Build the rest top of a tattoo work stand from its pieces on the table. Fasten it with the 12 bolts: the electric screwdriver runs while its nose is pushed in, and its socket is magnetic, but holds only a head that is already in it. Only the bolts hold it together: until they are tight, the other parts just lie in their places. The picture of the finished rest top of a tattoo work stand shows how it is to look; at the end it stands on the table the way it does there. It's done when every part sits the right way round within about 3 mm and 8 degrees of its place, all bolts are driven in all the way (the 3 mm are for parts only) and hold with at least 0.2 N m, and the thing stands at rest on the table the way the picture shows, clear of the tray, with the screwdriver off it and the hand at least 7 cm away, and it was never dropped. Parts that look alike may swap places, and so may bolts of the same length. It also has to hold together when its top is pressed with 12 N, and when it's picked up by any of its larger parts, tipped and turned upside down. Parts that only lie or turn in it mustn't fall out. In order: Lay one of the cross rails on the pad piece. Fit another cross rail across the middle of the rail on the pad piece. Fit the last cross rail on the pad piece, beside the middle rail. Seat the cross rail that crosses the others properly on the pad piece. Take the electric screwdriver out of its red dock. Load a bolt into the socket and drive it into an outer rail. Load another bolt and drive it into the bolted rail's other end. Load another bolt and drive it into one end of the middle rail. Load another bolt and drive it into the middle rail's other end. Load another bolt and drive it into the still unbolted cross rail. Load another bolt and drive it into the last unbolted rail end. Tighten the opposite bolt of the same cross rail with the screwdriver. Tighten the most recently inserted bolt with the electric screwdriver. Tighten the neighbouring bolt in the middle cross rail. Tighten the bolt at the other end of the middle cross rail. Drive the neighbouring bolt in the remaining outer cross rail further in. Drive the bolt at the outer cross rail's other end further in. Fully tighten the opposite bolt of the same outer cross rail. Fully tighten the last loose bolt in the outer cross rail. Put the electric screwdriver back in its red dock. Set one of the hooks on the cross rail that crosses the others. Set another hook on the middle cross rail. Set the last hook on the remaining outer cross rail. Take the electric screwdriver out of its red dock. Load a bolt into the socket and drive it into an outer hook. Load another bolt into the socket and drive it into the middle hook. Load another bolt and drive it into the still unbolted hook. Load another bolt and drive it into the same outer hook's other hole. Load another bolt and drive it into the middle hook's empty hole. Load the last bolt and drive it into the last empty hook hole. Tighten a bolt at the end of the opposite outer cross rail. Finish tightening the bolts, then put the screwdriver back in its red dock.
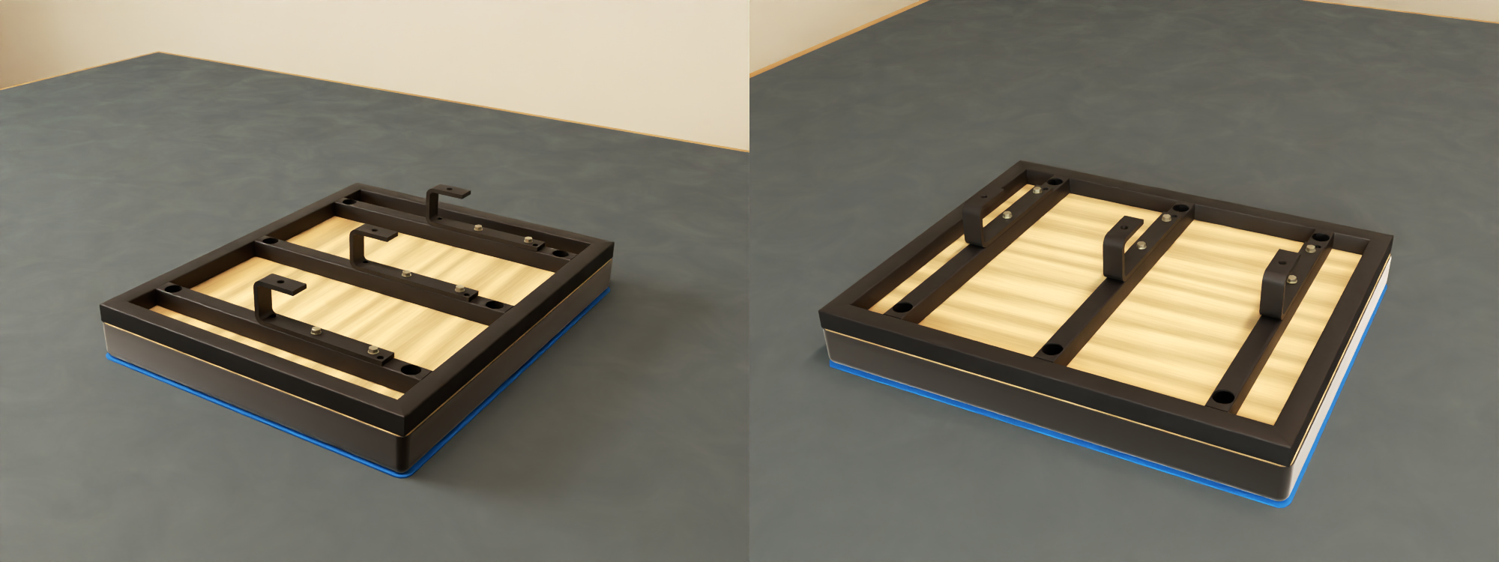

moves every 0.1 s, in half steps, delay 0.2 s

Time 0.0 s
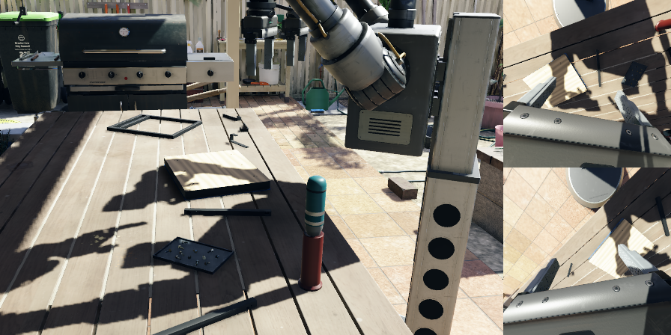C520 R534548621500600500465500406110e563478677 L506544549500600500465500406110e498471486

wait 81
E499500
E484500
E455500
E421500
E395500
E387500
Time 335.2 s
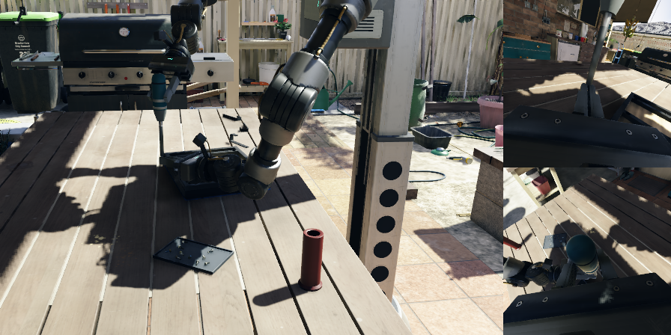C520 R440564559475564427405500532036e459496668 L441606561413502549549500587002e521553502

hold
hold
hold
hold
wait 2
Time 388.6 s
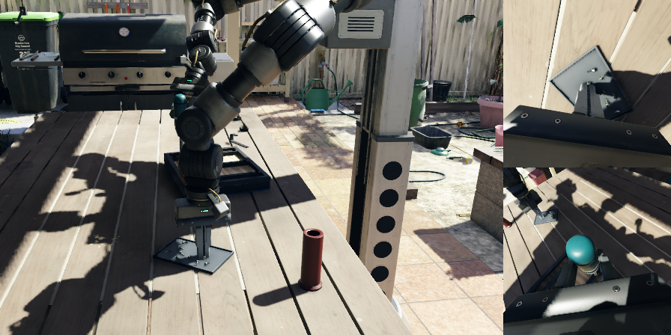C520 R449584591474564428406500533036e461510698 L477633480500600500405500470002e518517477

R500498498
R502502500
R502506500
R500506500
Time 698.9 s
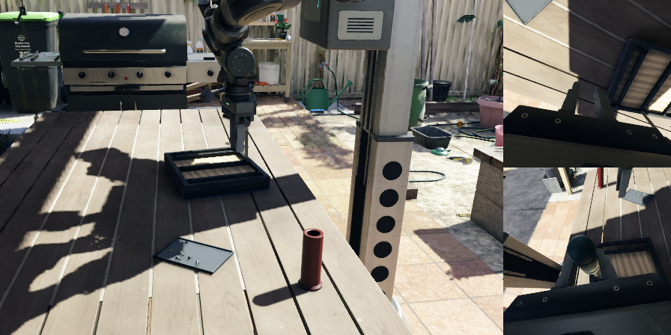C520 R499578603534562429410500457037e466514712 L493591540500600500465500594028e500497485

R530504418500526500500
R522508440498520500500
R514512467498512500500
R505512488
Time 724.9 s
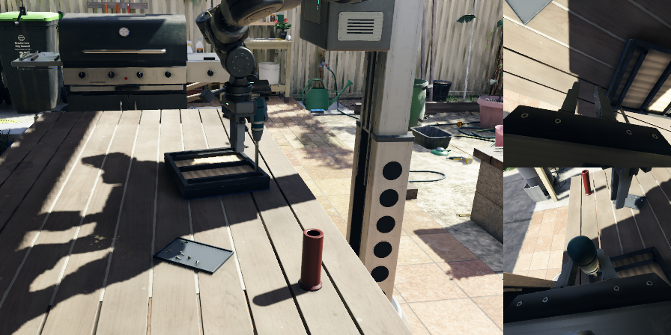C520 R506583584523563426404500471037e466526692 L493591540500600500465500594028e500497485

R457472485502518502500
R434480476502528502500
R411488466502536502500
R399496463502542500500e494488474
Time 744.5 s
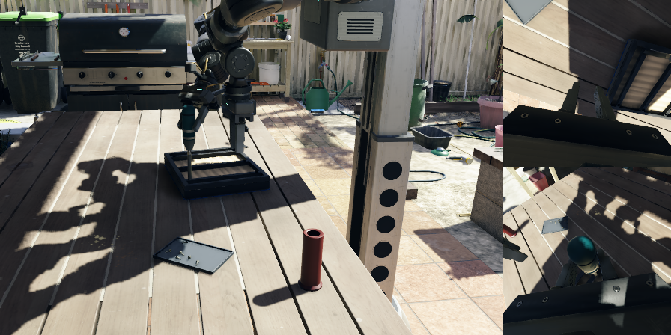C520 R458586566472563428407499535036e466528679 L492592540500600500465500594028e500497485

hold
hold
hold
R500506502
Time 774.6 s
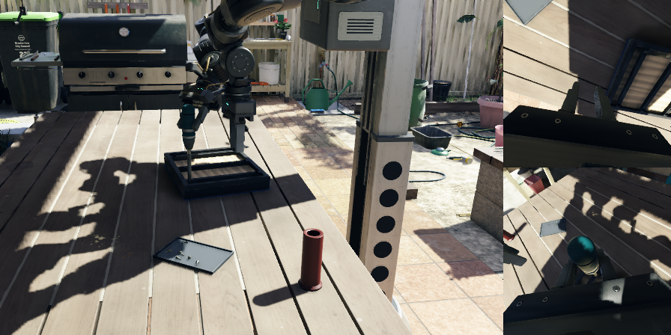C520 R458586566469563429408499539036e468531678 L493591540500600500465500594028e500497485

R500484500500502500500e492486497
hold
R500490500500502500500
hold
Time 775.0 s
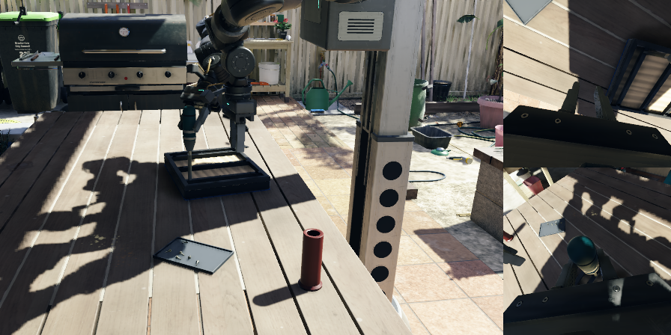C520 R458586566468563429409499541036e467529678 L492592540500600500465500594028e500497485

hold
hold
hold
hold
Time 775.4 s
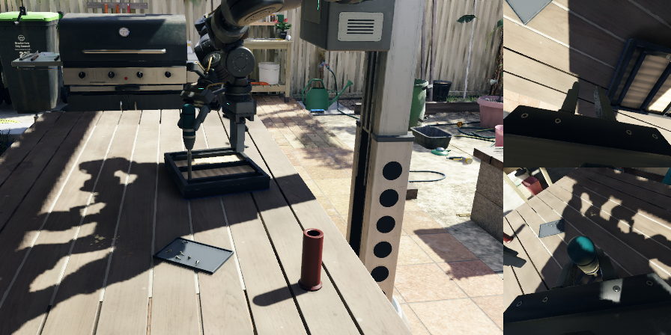C520 R458585566467563430409499542036e467529678 L493591540500600500465500594028e500497485

R502508500
R502524500
R502518502500502500500
R500492502
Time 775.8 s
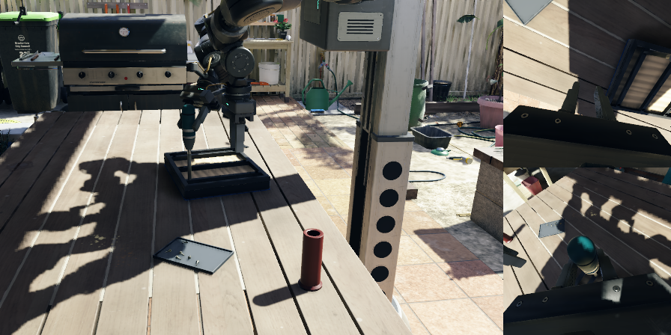C520 R458586566467563430409499542036e467530678 L493591540500600500465500594028e500497485

R500482500
R498488500502502498500
R500490500500502500500
hold
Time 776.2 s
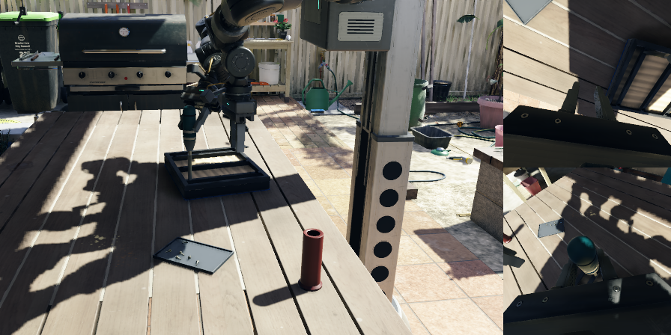C520 R458586566466563430409499542036e467530678 L493591540500600500465500594028e500497485

hold
hold
hold
hold
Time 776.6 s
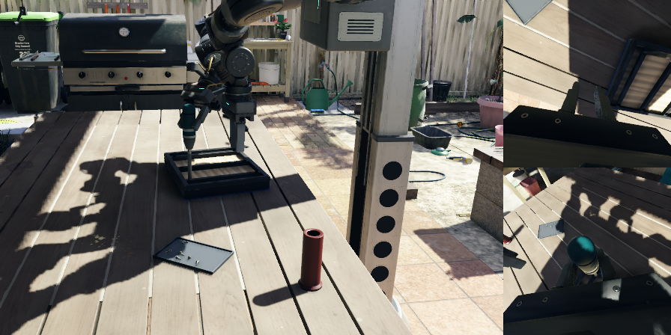C520 R458585566466563430410499543036e467530677 L493591540500600500465500594028e500497485

R502510502
R502526502500502500500
R502518502
R500492500500502500500
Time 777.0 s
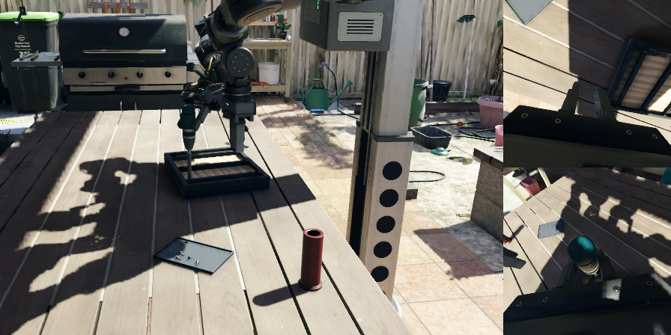C520 R458586566466563430410499543036e468531677 L493591540500600500465500594028e500497485

R498482500
R498488500500502498500
R500488500500502500500
hold
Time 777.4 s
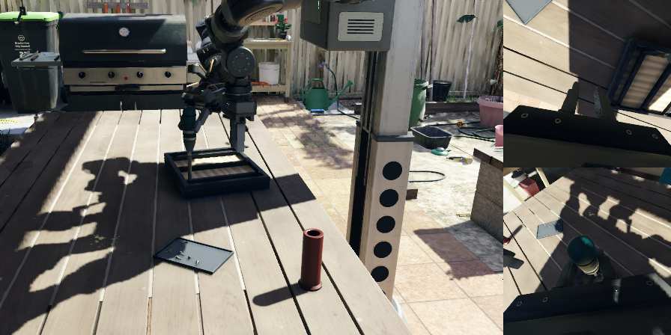C520 R458586566465563431410499544036e467531677 L493592540500600500465500594028e500498485

hold
hold
hold
R500500502
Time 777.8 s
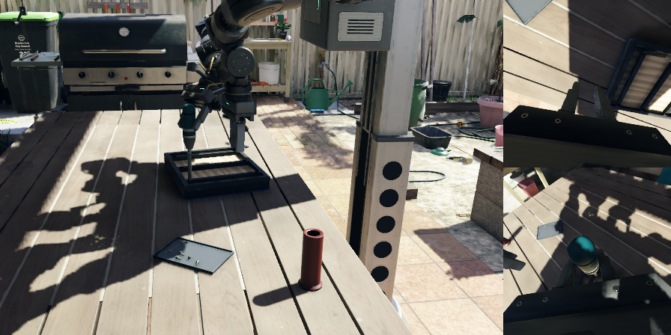C520 R458585566464563431411499545036e467530677 L493591540500600500465500594028e500497485

R500510502
R500526502
R500516502500502500500
R500492502
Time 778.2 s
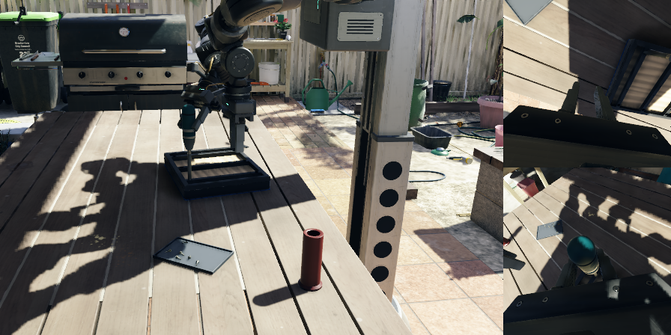C520 R458586566464563431411499545036e468531677 L493591540500600500465500594028e500497485

R498500500500500500500
hold
R500504500
hold
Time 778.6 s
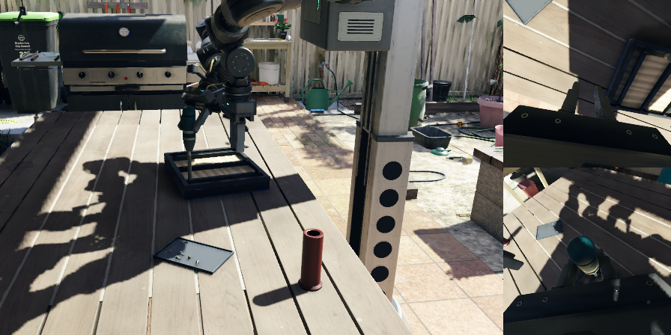C520 R458587566464563431411499545036e468531677 L493592540500600500465500594028e500497485

hold
hold
R498502498500496500500
R500494500500482502500
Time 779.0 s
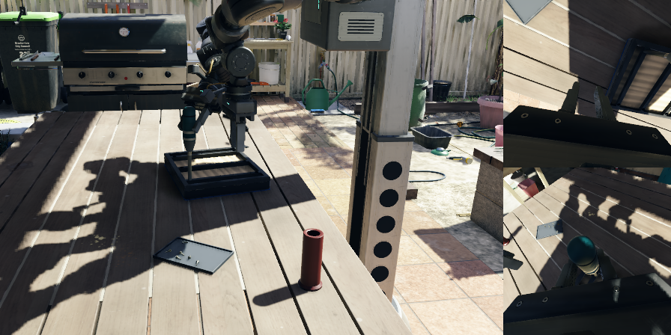C520 R458587566464562431411499545036e468531677 L493591540500600500465500594028e500497485

R502490500498472502500
R500492502
hold
R500492500500498502500
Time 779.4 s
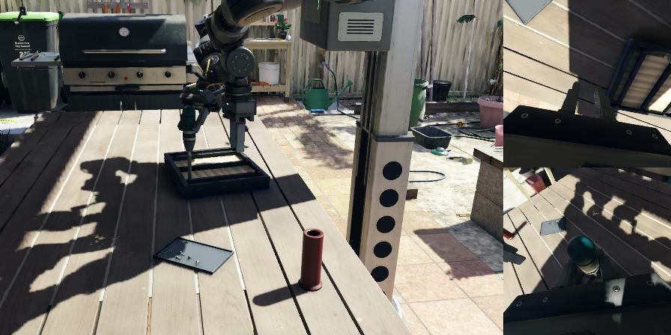C520 R458586566473563427406499534036e466529679 L493591540500600500465500594028e500497485

hold
hold
hold
hold
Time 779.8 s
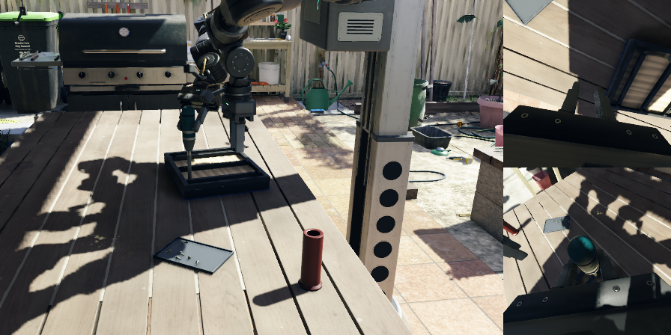C520 R458586566474563427405499532036e466528679 L493591540500600500465500594028e500497485

R502502502
R500520500500502502500
R500526500
R500506500
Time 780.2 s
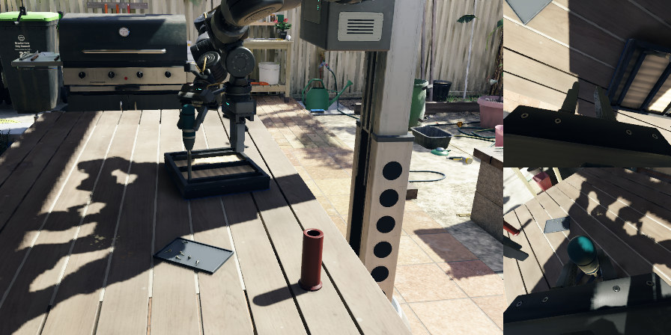C520 R458586566474563426405499533036e466529679 L493591540500600500465500594028e500497485

R498488500498502502500
R498502500500500500500
hold
hold
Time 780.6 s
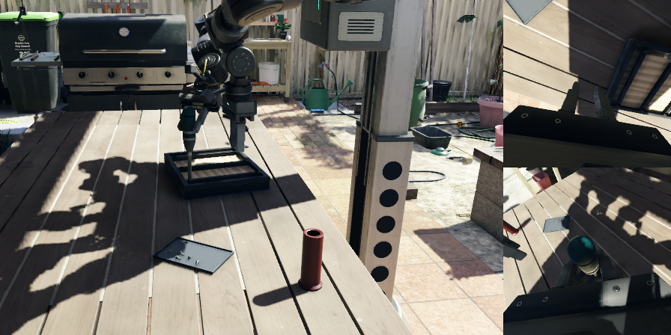C520 R458586566473563427406499533036e466529679 L493591540500600500465500594028e500497485

hold
hold
hold
R500500500
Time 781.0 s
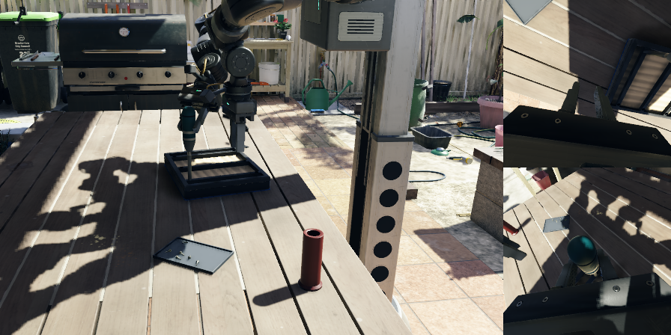C520 R458587566474563427405499532036e466529679 L493591540500600500465500594028e500497485

R500492500500502500500
R500490500
hold
hold
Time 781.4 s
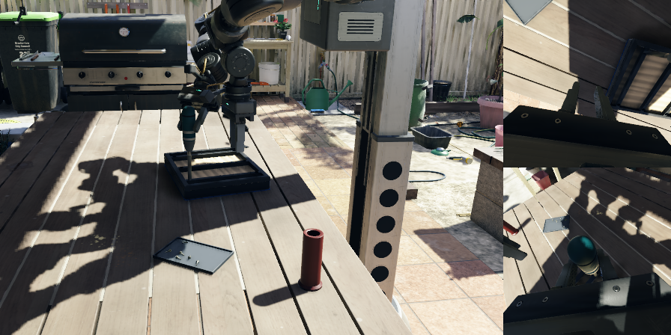C520 R458586566474563427406499533036e466528679 L493591540500600500465500594028e500497485

R502498502498500502500
hold
hold
hold
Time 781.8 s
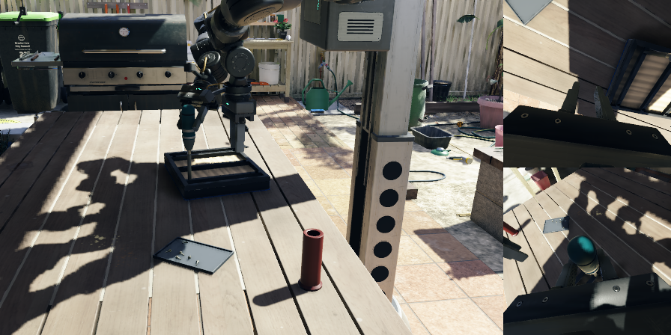C520 R458585566473563427406499533036e466528679 L493591540500600500465500594028e500497485

hold
R500510500
R500524500
R500512500500502502500
R500488502
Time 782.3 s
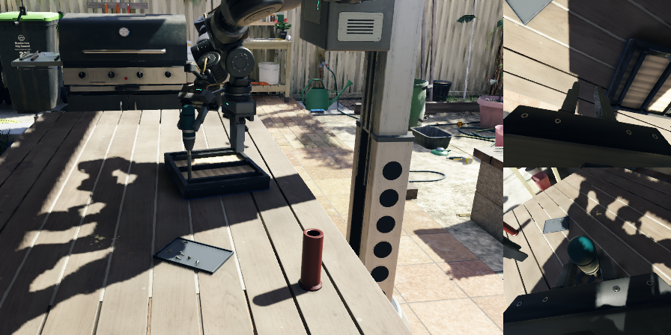C520 R458586566474563427406499533036e466528679 L493591540500600500465500594028e500497485

R498500500500500500500
R498506498
hold
hold
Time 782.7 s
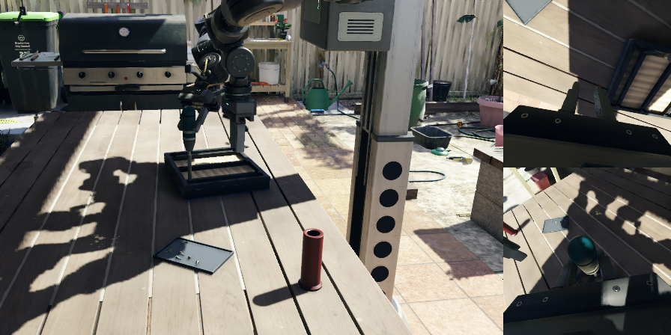C520 R458587565474563427406499533036e466529679 L493592540500600500465500594028e500497485

R500504500
hold
R500500500
R500490500
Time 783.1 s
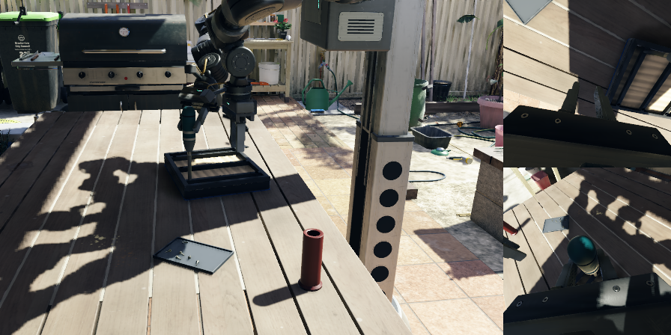C520 R458587566474563427406499533036e466529679 L493591540500600500465500594028e500497485

R500482500
R500480500
hold
hold
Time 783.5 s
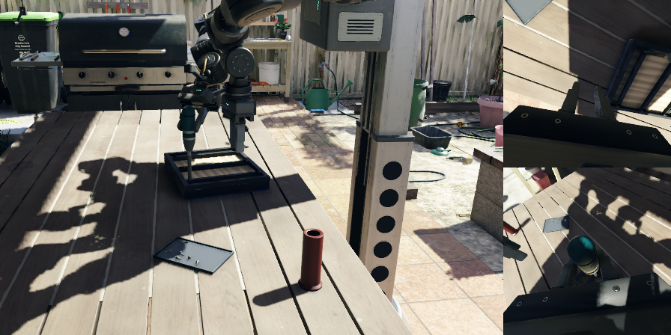C520 R458585565474563427406499533036e466527679 L493591540500600500465500594028e500497485

R500500502
hold
hold
hold
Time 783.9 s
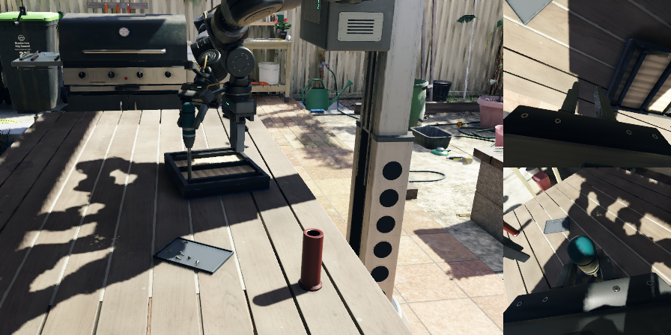C520 R458584565474563427406499533036e466527679 L493591540500600500465500594028e500497485

hold
hold
hold
hold
hold
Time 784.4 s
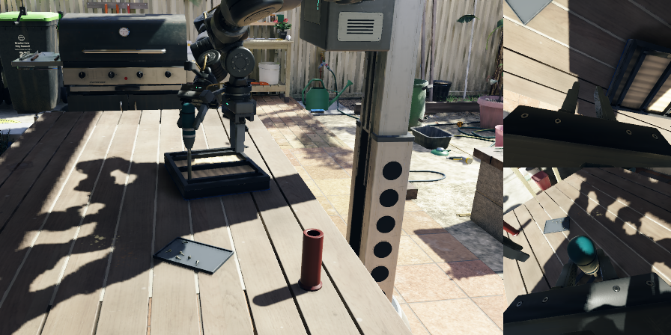C520 R458584566474563427406499533036e466527679 L493591540500600500465500594028e500497485

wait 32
R500496500
R500492500
R500486502
R497478508
R491470521
R485472543
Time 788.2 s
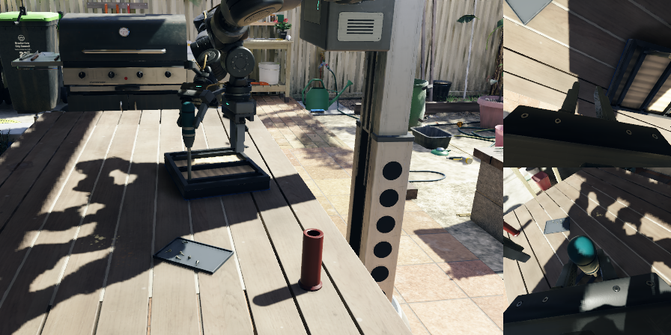C520 R458583566474563427406499533036e465526680 L493591540500600500465500594028e500497485

R475480568
R468490586500500498500
R464498593
R469504580
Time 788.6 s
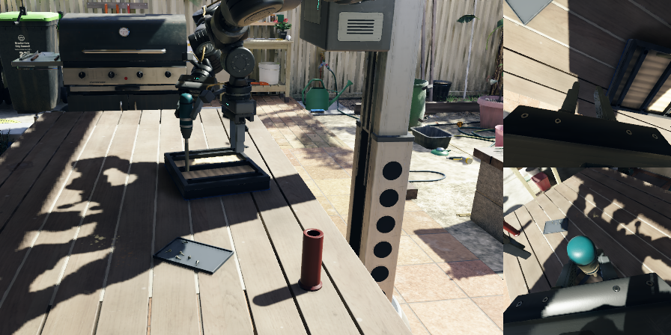C520 R454578575474563427406499533036e464522691 L493591540500600500465500594028e500497485

R476510562
R488514535
R495514516
hold
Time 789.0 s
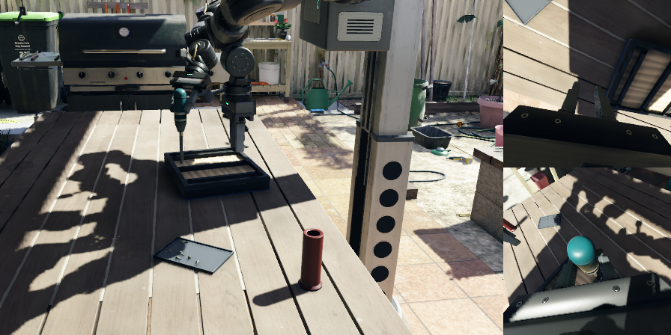C520 R448580590474563427406500533036e466522703 L493591540500600500465500594028e500497485

hold
R500498500
hold
hold
hold
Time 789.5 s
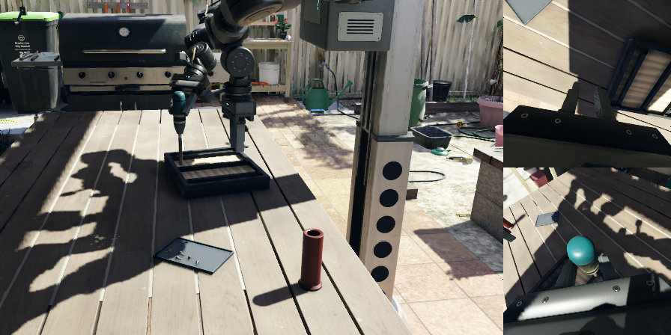C520 R448582591474563427406499533036e466522704 L493591540500600500465500594028e500497485

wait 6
R502502500
R502506498
R502508500500500498500
R502506500
R502506502
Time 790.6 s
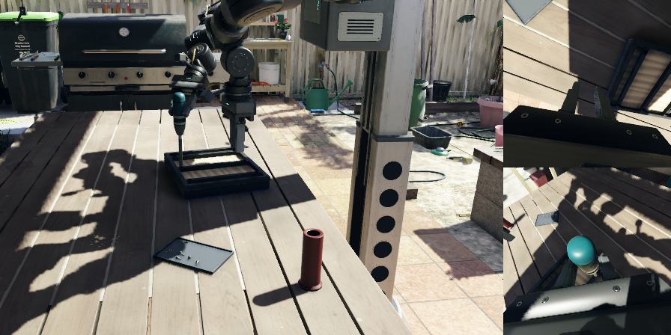C520 R448583590474563427406500533036e466523703 L493591540500600500465500594028e500497485

R502506500
hold
hold
hold
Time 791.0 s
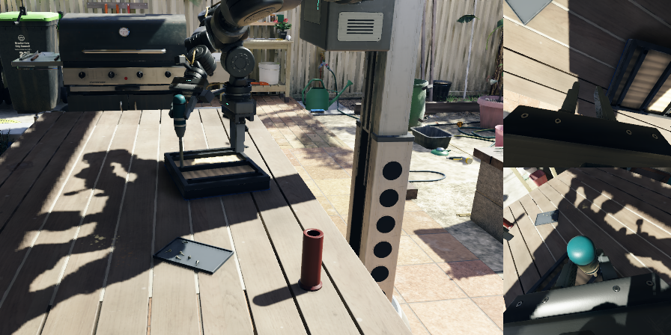C520 R448584591475564427406500533036e467524703 L493591540500600500465500594028e500497485

hold
hold
R500500502
hold
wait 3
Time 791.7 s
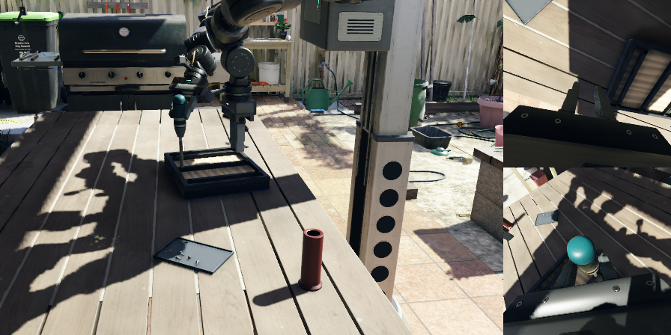C520 R448584591475563427406500533036e467524703 L493591540500600500465500594028e500497485

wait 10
R502500500
R500500498
R498500498
R498500500
R498500504
hold
R500500502
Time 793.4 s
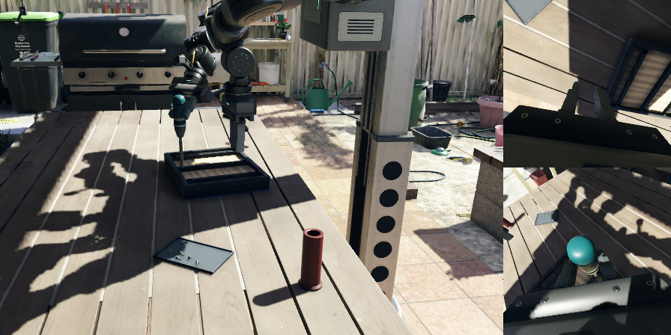C520 R448584591475564427406501533036e467524703 L493591540500600500465500594028e500497485

R502498500
hold
R502498502
R500500502
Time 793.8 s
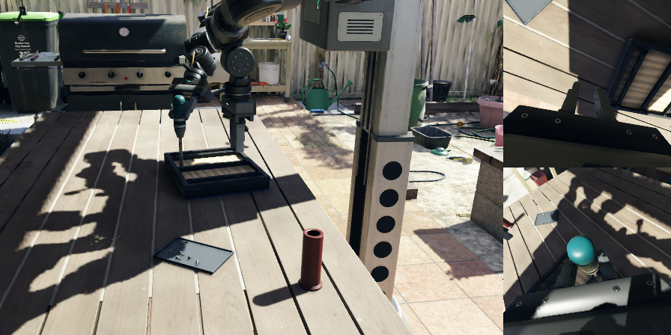C520 R448584591475563427406500533036e467524704 L493591540500600500465500594028e500497485

R500502502
R500504502
R502502500
R502502500
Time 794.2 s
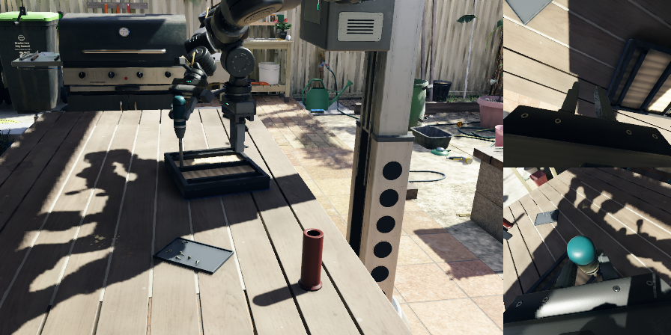C520 R448585591475563427406501533036e467525704 L493591540500600500465500594028e500497485

hold
R500502502
R500502502
R500504502
hold
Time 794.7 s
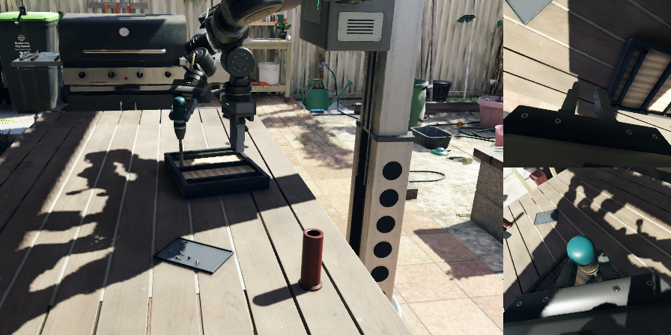C520 R448586591475563427406500533036e467525703 L493591540500600500465500594028e500497485

hold
hold
hold
R500502500500500500500
R500500500
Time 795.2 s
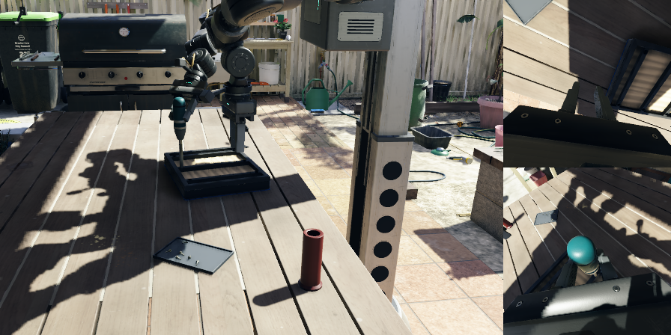C520 R448586591475563426406501533036e468526704 L493591540500600500465500594028e500497485

R500496500
hold
hold
hold
